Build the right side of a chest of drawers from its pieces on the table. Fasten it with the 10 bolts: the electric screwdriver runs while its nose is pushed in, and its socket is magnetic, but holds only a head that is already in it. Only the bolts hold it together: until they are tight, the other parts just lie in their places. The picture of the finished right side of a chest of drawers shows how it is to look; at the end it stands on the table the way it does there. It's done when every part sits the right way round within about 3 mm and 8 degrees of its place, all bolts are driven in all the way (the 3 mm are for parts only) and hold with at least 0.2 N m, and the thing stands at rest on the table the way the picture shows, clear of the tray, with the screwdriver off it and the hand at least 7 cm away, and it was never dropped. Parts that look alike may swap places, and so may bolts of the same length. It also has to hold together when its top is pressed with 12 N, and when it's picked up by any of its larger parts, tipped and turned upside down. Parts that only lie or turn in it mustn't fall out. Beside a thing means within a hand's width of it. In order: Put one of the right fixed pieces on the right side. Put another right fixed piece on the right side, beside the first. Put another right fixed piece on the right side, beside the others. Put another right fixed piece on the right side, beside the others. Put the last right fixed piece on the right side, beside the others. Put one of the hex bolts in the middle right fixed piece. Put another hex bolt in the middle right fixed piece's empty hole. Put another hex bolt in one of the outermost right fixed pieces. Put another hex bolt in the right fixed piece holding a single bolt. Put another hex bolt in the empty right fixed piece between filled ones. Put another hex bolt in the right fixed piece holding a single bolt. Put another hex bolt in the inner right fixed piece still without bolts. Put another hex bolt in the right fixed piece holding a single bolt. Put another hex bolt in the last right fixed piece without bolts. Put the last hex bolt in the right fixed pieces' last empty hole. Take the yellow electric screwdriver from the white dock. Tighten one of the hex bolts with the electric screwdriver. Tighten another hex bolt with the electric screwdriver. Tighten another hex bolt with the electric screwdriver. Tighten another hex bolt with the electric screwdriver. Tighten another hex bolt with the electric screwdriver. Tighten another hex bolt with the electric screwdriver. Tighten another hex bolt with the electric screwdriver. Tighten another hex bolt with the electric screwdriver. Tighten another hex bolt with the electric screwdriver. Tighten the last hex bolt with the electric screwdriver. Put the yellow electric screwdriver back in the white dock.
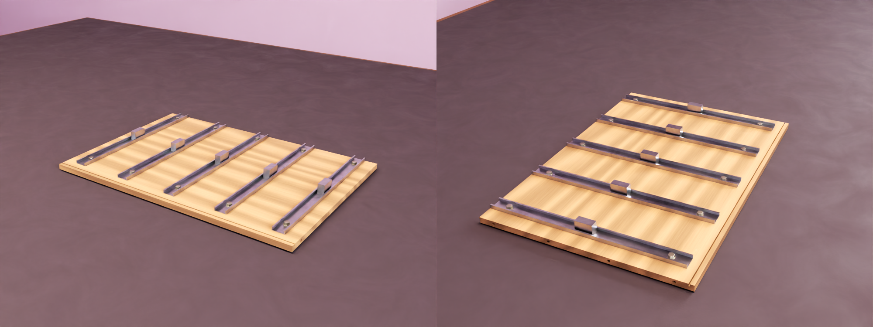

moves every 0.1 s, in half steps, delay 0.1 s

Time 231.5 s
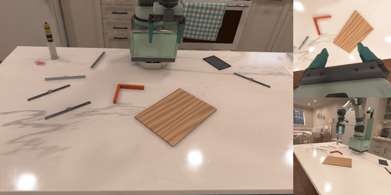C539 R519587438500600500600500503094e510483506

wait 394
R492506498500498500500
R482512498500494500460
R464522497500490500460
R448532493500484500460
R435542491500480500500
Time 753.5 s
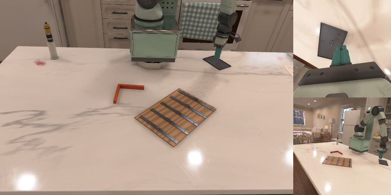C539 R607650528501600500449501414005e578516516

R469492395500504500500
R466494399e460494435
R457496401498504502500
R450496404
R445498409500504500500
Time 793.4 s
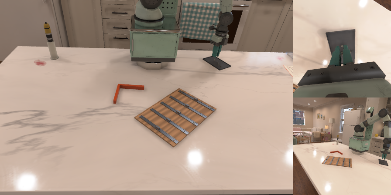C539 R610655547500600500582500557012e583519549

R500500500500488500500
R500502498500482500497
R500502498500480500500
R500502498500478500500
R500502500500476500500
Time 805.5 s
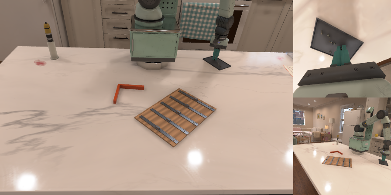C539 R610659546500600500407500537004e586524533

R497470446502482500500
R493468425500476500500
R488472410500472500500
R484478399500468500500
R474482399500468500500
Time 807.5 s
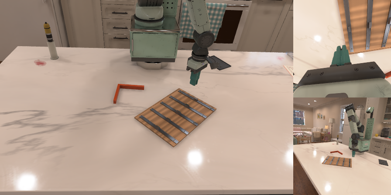C539 R559649459500600500432500427004e525516465

R413516457498466500500
R419516467498470500500
R433518478500474500500
R452520484500482500500
R471518490500490502500
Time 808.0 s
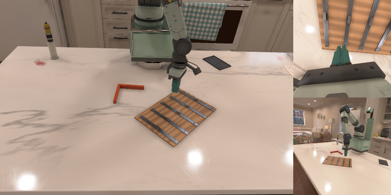C539 R537653450501600500455500411004e506519460

R490512498
R500508500
hold
R500500500
hold
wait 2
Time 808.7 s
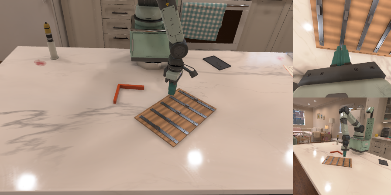C539 R535655450500600500457500410004e505521459

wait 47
R500502500
R500504500
R502506498
R504506499
R504508499
R505510497
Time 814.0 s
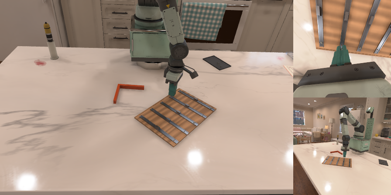C539 R535657449500600500457500410004e505522459

R505510497
R504508499
R502506498
R502504498
R502504500
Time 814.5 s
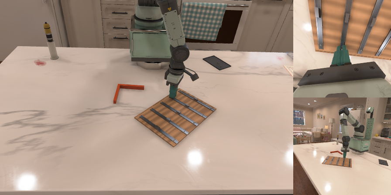C539 R536659449500600500457500410004e507524457

R502504500
R500504500
R500504500
hold
R500504500
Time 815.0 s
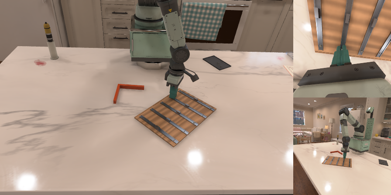C539 R537660449500600500457500410004e508525457

hold
R500502502
R500500500
R500500500
hold
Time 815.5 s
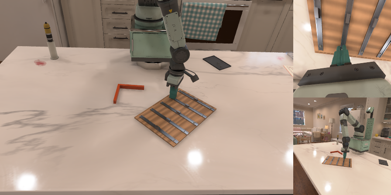C539 R537660449500600500457500410004e508526457

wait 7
R500502502500504500500
R500502502500512500500
R500502500500538500500
R498502500500566500500
R498502500500586500500
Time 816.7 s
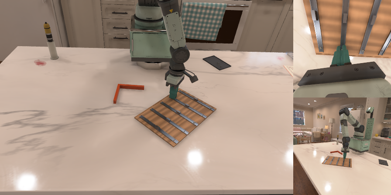C539 R537661449500600499445500416004e509525457

R498502500500596500500
R498502500500604500500
R498502500502604500500
R498502500502606502500
R498504500500606502500
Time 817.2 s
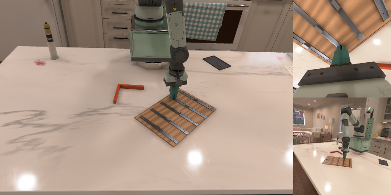C539 R537661449501600500401501489004e516523458

R498504500500604502500
R500504502500604500500
R500504502500604500500
R500504502500604502500
R500502502502606502500
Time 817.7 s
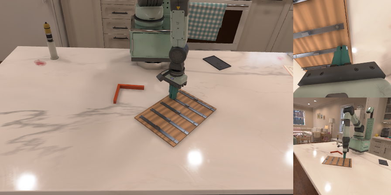C539 R537661449501600499436501576004e525522461

R500502502502604500500
R500502502500604500500
R500502502500604500500
R500502502500602500500
R499502504500604500500
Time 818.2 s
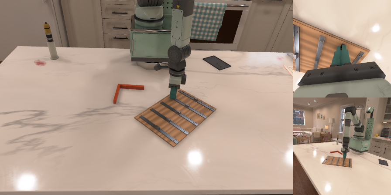C539 R537661449500600500527500596004e529522462

R499502504502604500500
R500502502502604500500
R500502502502602500500
R500502502500602500500
R500502500500604500500
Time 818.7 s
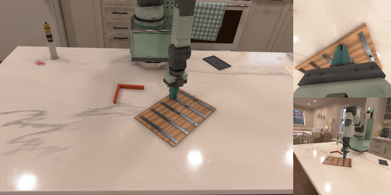C539 R537661449500600500595500531004e532522463

R500502500502602500500
R500502500502602500500
R500502500500604500500
R498502500500602500500
R498502498500600500500
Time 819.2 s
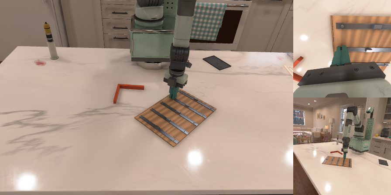C539 R537661449500600500578500438004e534522464

R498502498500572502500
R498502500500528502500
hold
hold
hold
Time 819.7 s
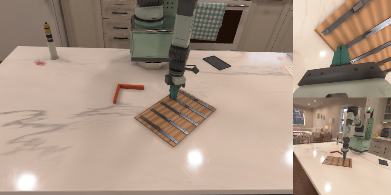C539 R537661449501600500537500407004e536522465

R498502500500500502500
R498502498500524502500
R496502497500562500500
R496502497500586500500
R496502497500596502500
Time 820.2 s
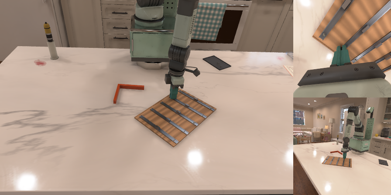C539 R537661449501600500507500400004e537522465

R498502498500596502500
R496502497498596502500
R496502499498596502500
R498502500500594502500e549512520
R498502498500568502500
